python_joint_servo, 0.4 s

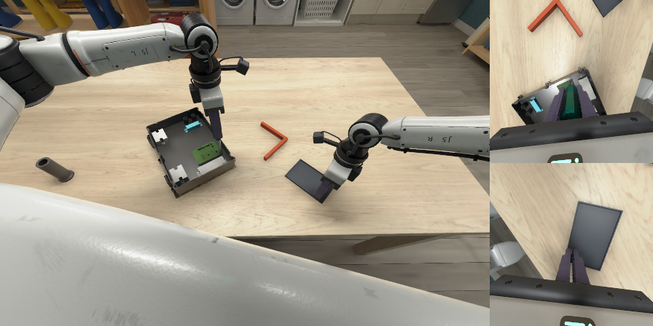R joints 93 30 -125 93 -78 58 -10, 427 -155 19, -15 7 -99, 90 -41 -16, 6. L joints 84 40 -88 92 -94 88 -8, 499 196 143, 0 -1 -100, -87 -49 0, 29. Torso joints 371. Base. Camera 138 17 567, 53 13 -84, 24 -97 0
right.servo_j([1.622, 0.528, -2.174, 1.619, -1.361, 1.009, -0.176])
right.gripper.move(0.006)
left.servo_j([1.474, 0.694, -1.542, 1.608, -1.642, 1.537, -0.146])
left.gripper.move(0.029)
torso.move(0.371)
base.move(0.000, 0.000, 0.000)

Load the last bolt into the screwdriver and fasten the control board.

right.servo_j([1.610, 0.521, -2.164, 1.571, -1.344, 1.022, -0.215])
right.gripper.move(0.004)
left.servo_j([1.472, 0.694, -1.543, 1.608, -1.644, 1.535, -0.147])
left.gripper.move(0.000)
